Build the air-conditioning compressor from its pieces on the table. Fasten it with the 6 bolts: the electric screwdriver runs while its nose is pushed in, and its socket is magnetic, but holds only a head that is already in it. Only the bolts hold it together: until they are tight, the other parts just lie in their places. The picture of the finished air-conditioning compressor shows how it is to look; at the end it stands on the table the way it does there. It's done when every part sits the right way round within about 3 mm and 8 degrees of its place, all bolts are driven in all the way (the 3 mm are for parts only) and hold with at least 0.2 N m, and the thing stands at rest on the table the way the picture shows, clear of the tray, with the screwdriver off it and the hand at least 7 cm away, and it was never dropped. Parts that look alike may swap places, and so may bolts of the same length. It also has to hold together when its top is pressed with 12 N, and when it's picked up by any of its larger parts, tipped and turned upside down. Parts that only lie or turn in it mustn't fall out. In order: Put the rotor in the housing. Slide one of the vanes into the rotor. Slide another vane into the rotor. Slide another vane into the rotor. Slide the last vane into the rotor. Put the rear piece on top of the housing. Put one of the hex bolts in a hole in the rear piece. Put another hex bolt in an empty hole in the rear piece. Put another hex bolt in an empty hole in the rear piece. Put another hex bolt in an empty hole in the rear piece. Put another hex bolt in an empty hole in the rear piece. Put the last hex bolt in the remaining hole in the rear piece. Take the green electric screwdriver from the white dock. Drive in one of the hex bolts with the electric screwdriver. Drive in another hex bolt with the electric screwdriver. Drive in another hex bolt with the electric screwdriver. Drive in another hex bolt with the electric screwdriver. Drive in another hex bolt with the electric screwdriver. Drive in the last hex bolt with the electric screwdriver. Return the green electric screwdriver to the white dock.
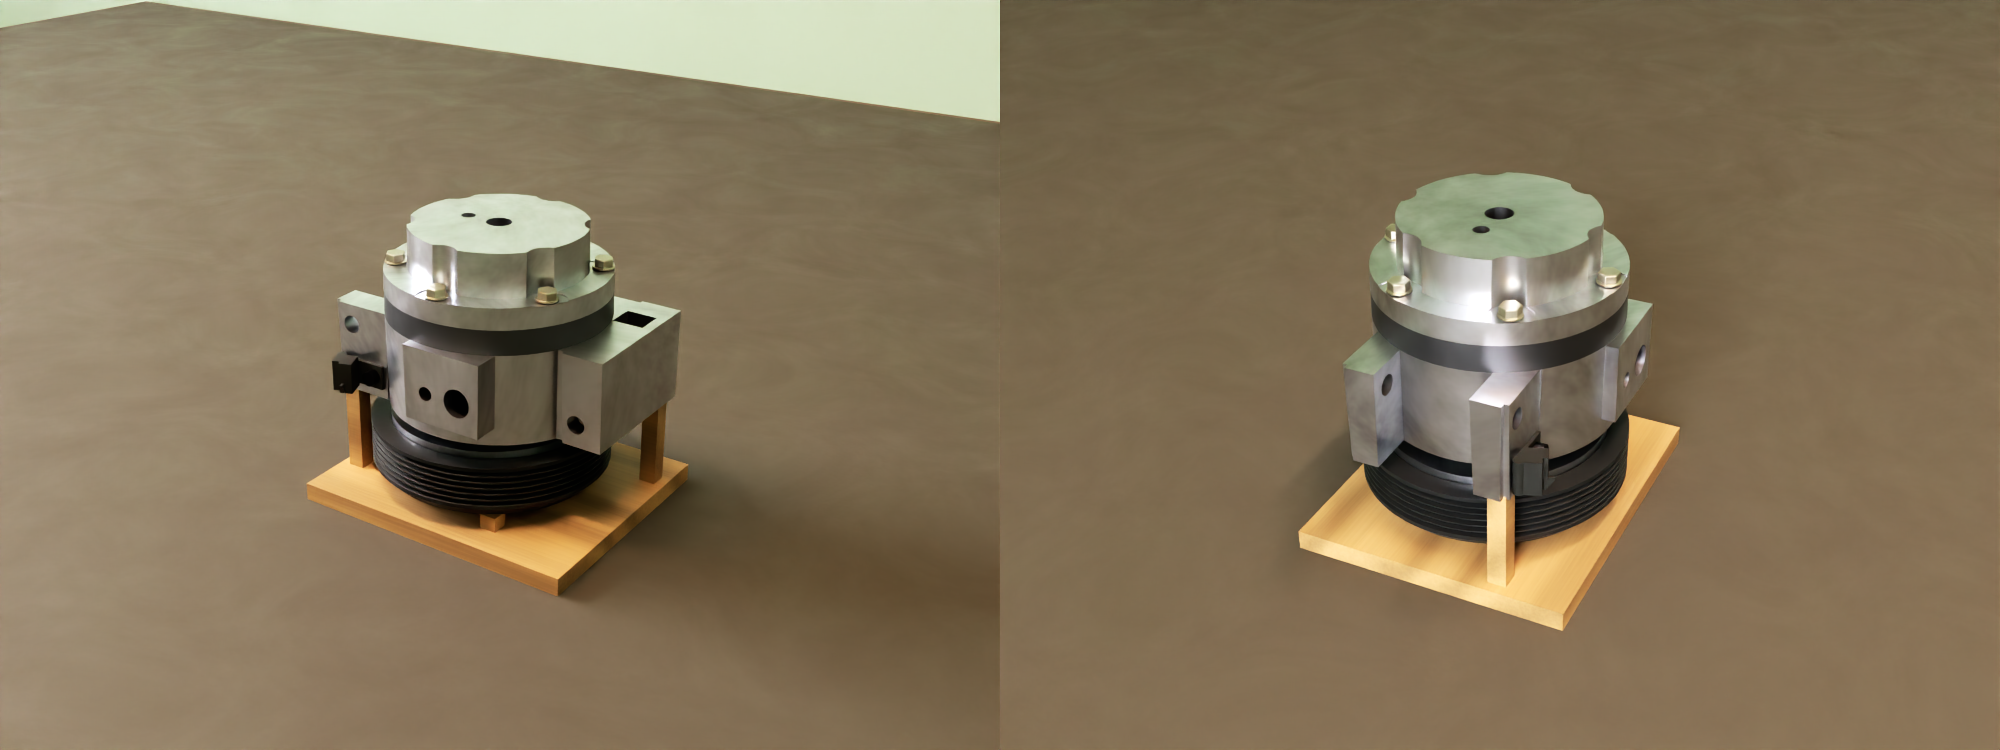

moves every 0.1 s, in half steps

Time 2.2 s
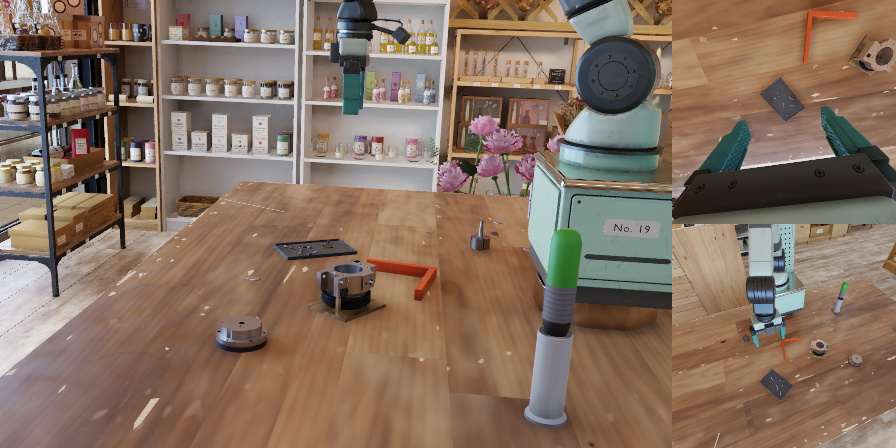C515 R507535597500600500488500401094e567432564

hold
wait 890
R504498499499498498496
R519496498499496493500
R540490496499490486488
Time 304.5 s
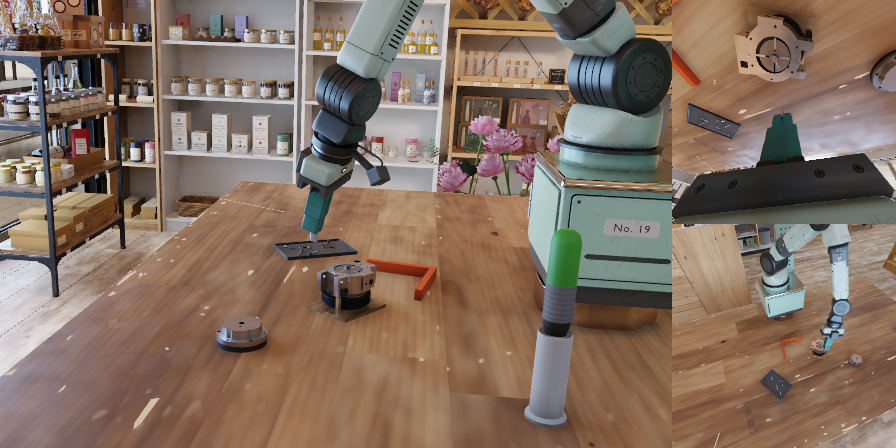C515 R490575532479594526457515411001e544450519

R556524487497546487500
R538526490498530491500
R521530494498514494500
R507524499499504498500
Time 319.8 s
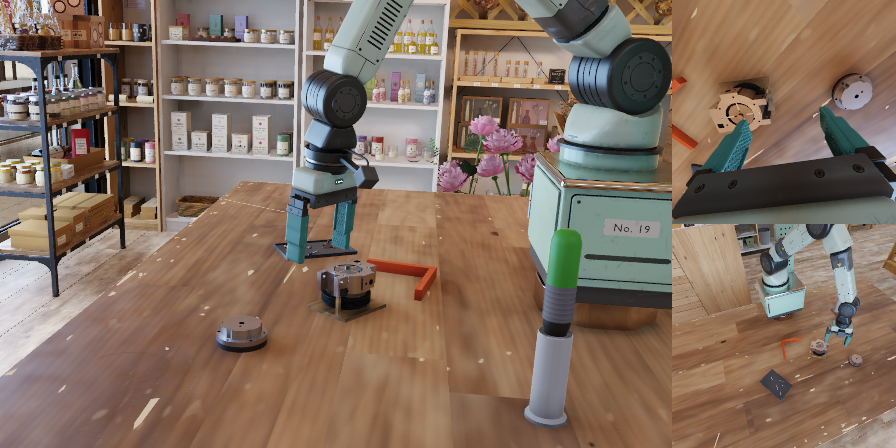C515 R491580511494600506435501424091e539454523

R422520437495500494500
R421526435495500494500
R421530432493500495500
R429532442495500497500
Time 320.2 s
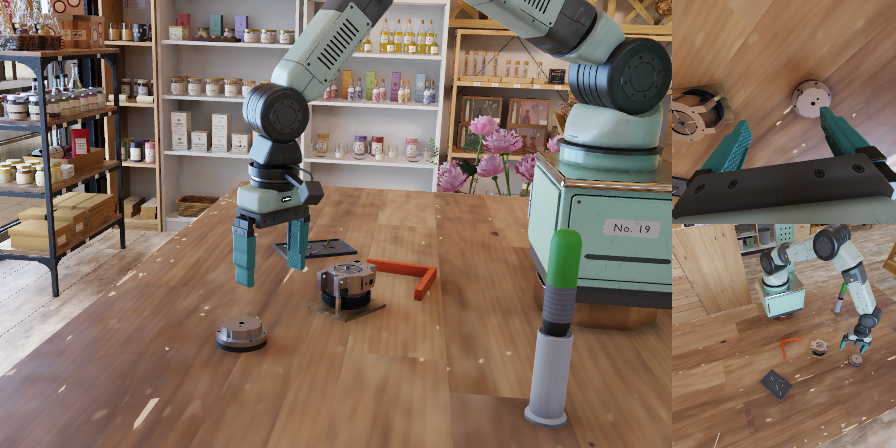C515 R474585497499600502435501424091e530470520

R449538458496500498500
R470544475
R485542491
R494532499
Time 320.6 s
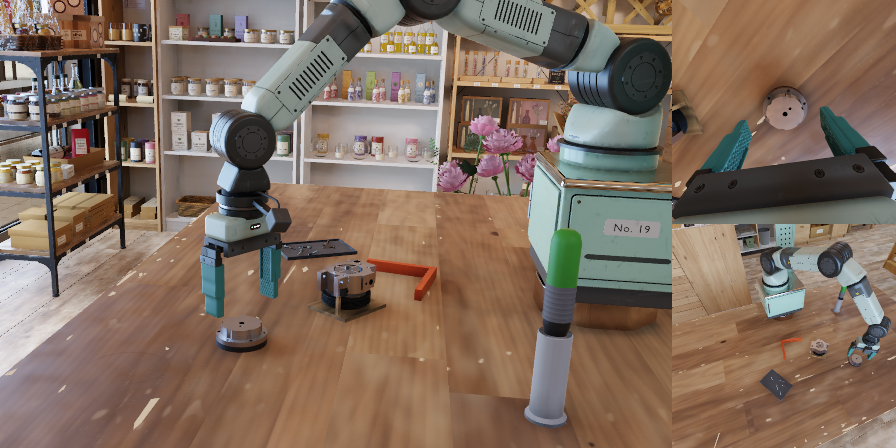C515 R467593491500600501435501424091e525483517

R497518502500500500500
hold
hold
hold
hold
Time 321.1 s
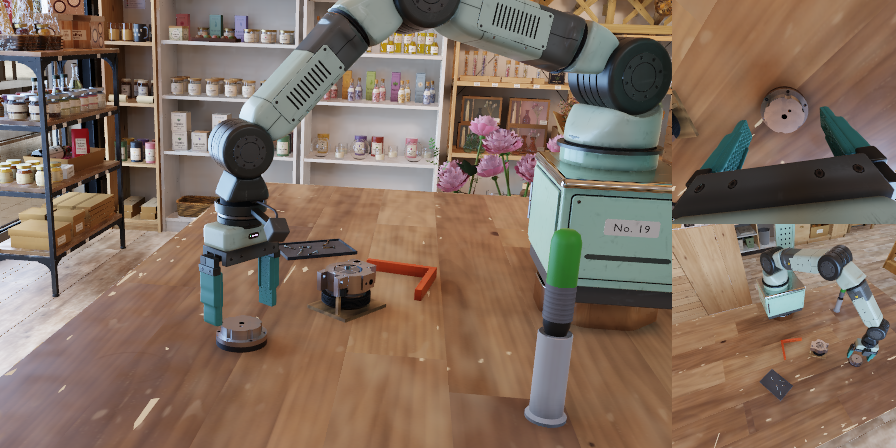C515 R466596491500600501435501424091e524485517

hold
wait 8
R502508499
R500520497500500500494
R499530498
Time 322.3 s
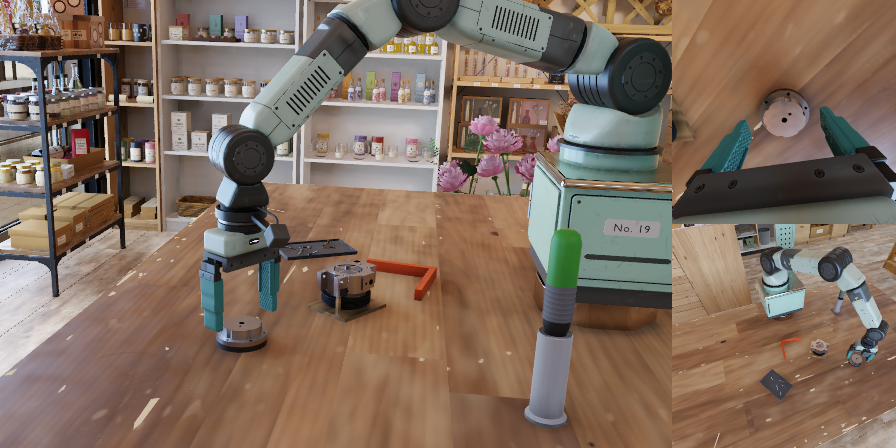C515 R467598491500600501435501424086e524486516

R497532500498500501490
R499530498
R502522499
R503516498
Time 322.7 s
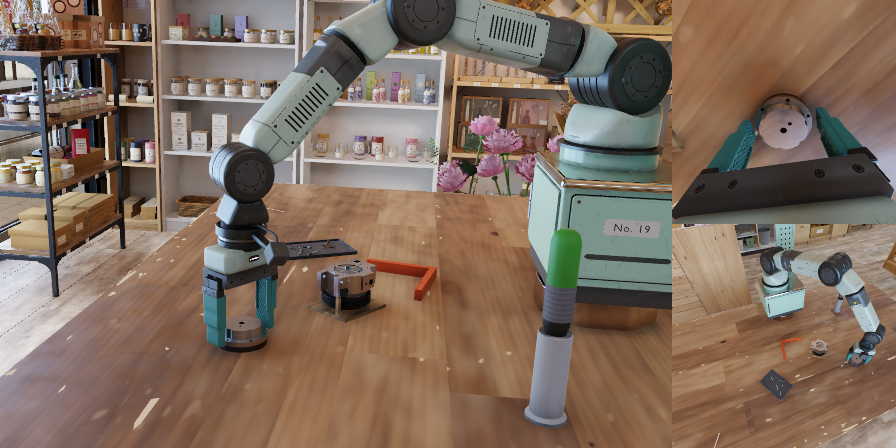C515 R467604491500600500435500424081e523491516

R502512499
hold
R500502500
R500500500500500500460
R500500500500500500460
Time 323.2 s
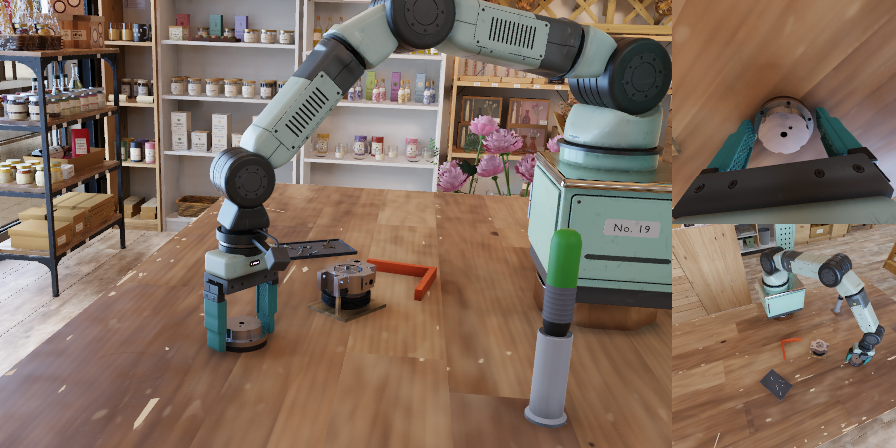C515 R467605490500600500435500424081e523492516

R500500500500500500460
R500500500500500500460
R500500500500500500490
R500500500500500500490
R500500500500500500490
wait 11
R500496500
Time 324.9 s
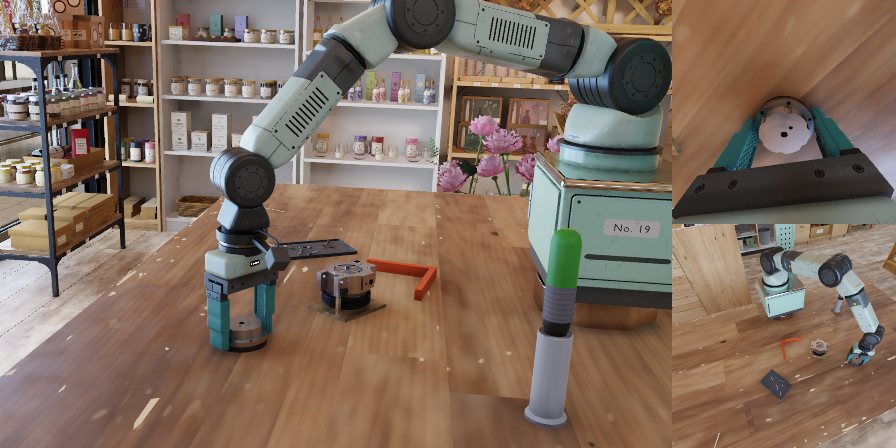C515 R467605490500600500435500424072e523492516

R502480499
R502460503500502500500
R510440515500512500500e511444517
R524432534500526500500
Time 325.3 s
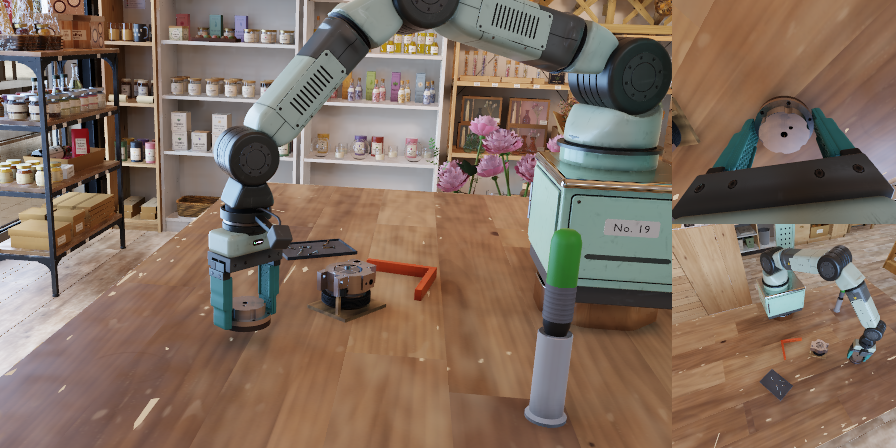C515 R468596493500600500430500428072e524485517

R540432555500540500500
R556436571500550497500
R563444580500550497500
R566458583502544499500
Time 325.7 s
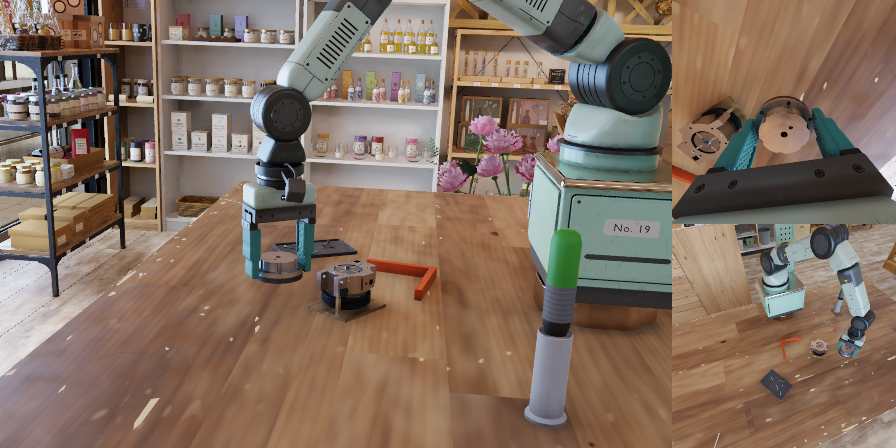C515 R480584508500600500410500456072e531466523

R571470587500540500500
R573482583500532500500
R574486584502530499500
R568488576502526499500
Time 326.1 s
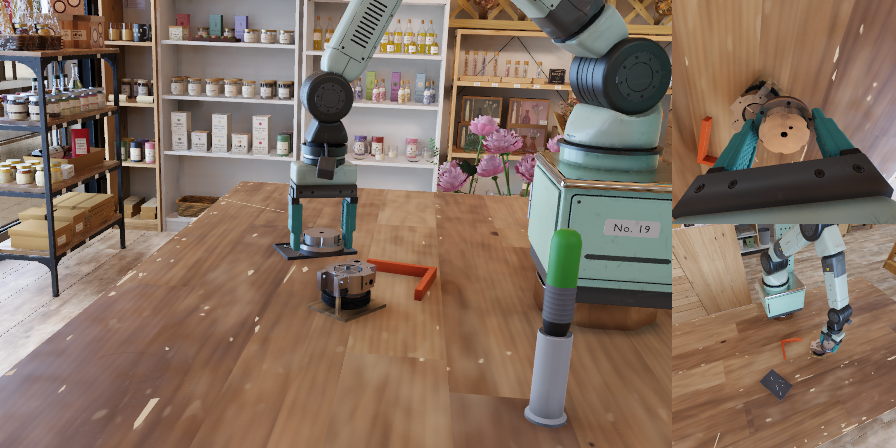C515 R495580526500600500402500479072e538453531

R562490569500522500500
R553494555500518500500
R530508522500510497500
R510518500
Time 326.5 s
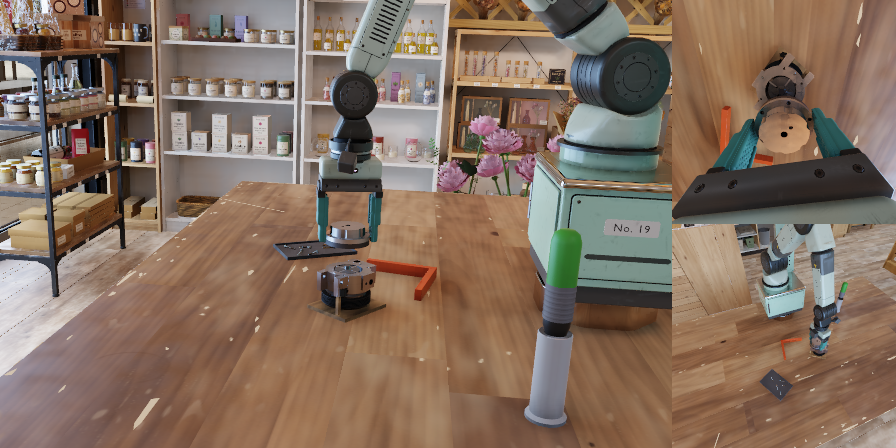C515 R504581534501600500400501490072e542449536

R501514494500500500500
hold
hold
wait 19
R500498497
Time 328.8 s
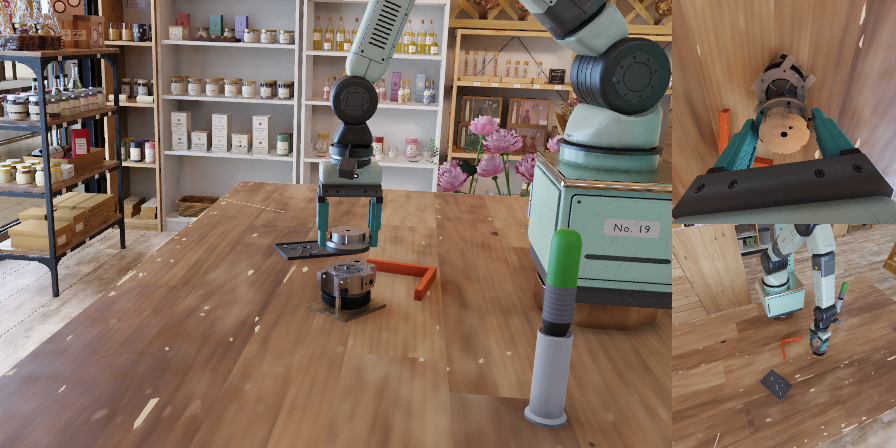C515 R504582534500600500401500490072e541450536

R502502486
R503506475
R504512469
R504514469
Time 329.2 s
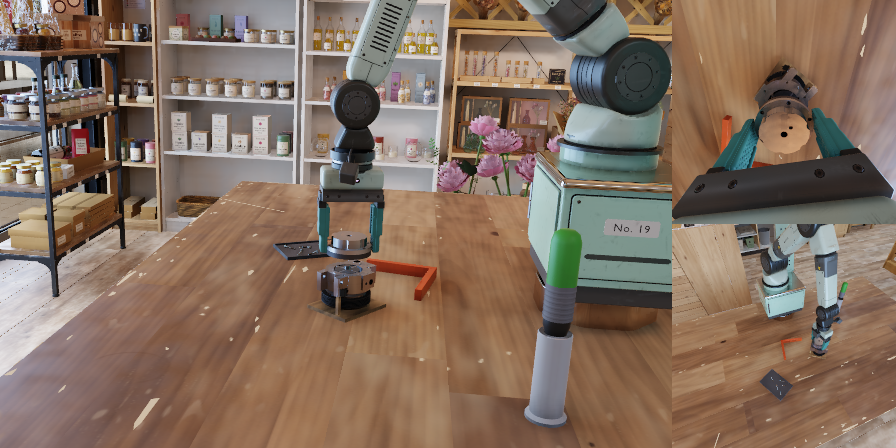C515 R505584529500600500401500490072e540451532

R504516479
R503516490
hold
hold
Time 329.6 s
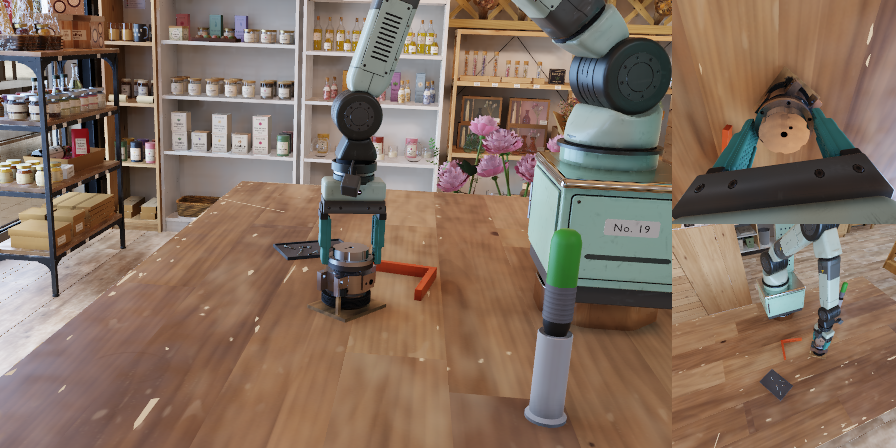C515 R505587526500600500401500490072e538453530

hold
R500498500
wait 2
R500500500500502500500
R497502500
R496502501
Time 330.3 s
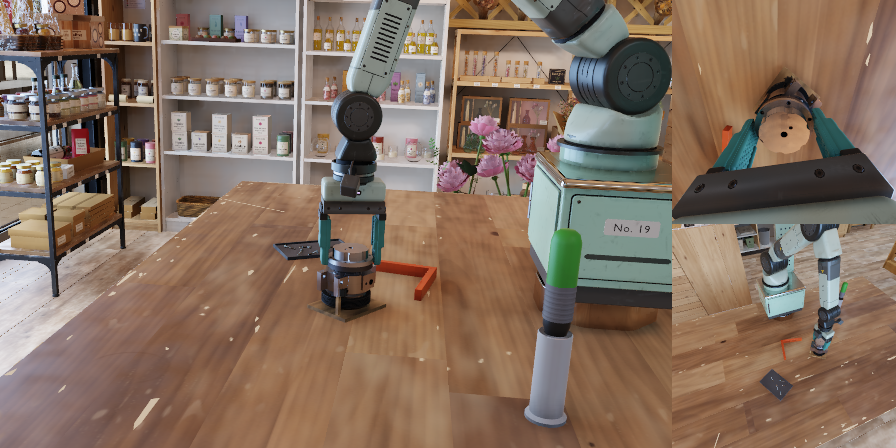C515 R505587526500600500400500491072e538454530

hold
R498502501
hold
R499502498
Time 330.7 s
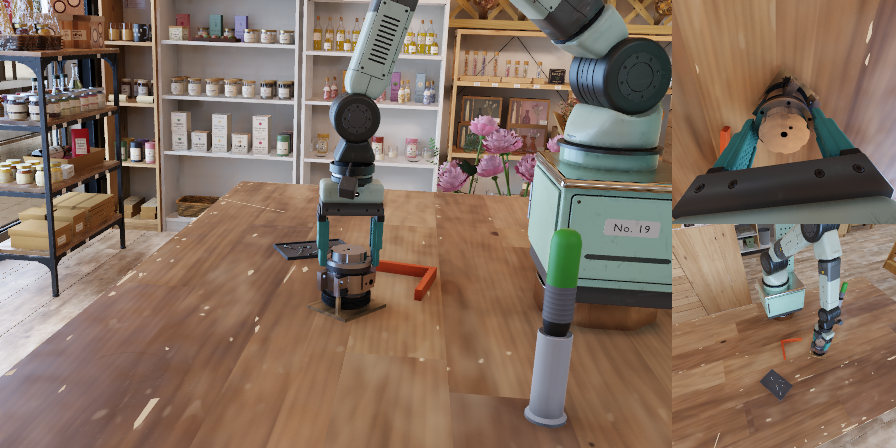C515 R505588527500600500400500491072e538454530

R500502500
R500502500
R500502500
R500504500
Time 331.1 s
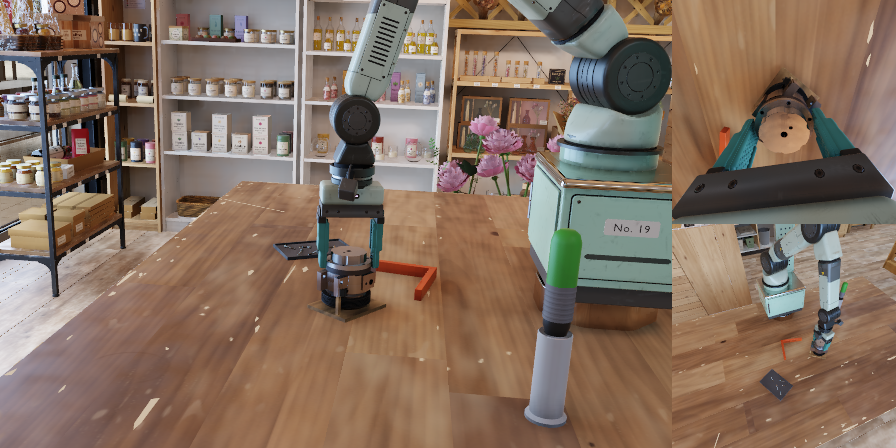C515 R505588526500600500400500491072e537455530

R500502500
R500498500
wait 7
R500500500500500500514
R500500500500500500512
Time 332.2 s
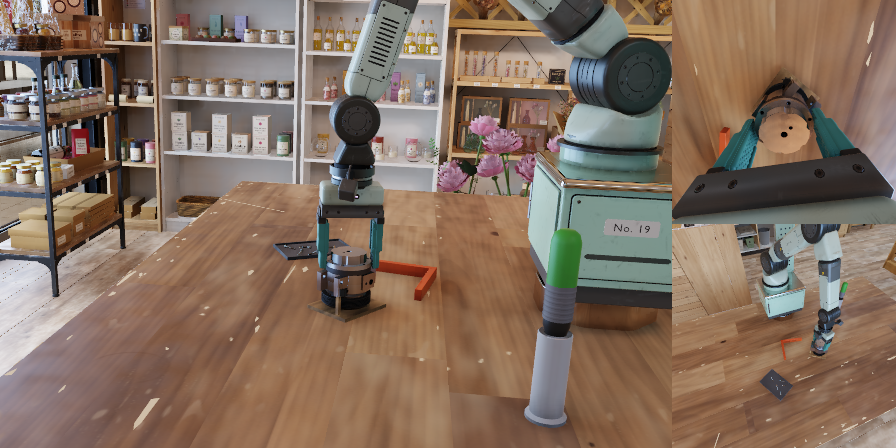C515 R505589526500600500400500491072e537455530

hold
hold
hold
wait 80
R500494500
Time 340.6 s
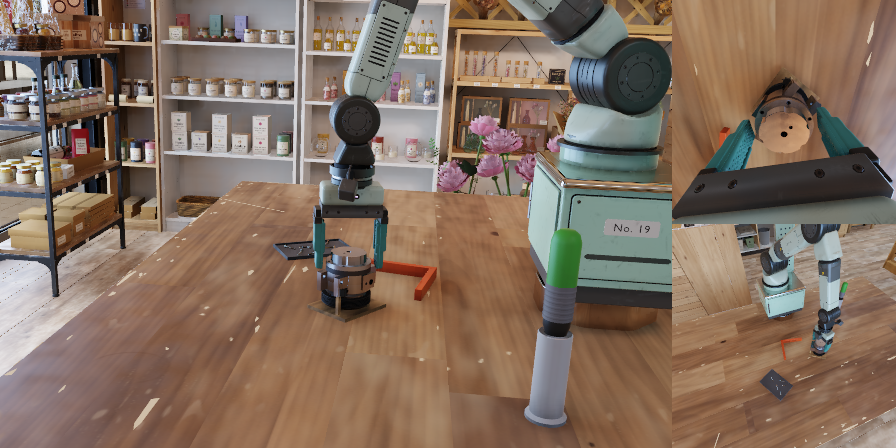C515 R505589526500600500400500491084e537455530

R501478502
R500460510500494500485
R495450529502482499500
R488452553502468499460
